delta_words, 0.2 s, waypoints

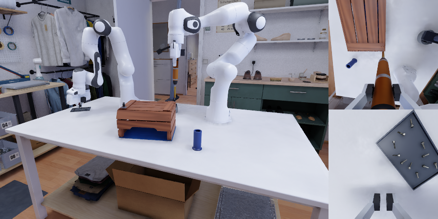R -664 408 1462, -16 98 8, 43 -1 90, 10. L 62 77 1150, -2 100 0, 17 1 99, 31. Camera 468, 0 29 96, 100 1 0

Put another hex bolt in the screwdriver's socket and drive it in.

R right 8 down 5 away 32 tipnear 2 ccw 9 tipright 4 L up 1 tipaway 0 close 31
